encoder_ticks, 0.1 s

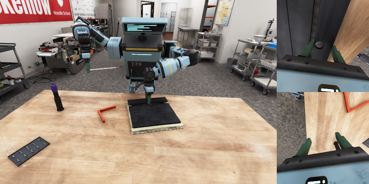R joints 15 132 17 111 -53 73 -82, 441 -370 258, 0 0 -100, 94 34 0, 81. L joints 127 21 -109 101 -88 73 3, 486 66 49, 2 0 -100, -97 -24 -2, 59. Torso joints 352. Base. Camera 1392 51 594, -88 -6 -47, -7 100 1
2216,3555,2244,3316,1449,2880,1120,81,3494,2290,808,3196,1043,2873,2078,59,352,0,0,2048

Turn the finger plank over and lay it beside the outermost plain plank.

2216,3555,2244,3316,1449,2880,1120,81,3495,2287,802,3203,1027,2869,2092,40,352,0,0,2048
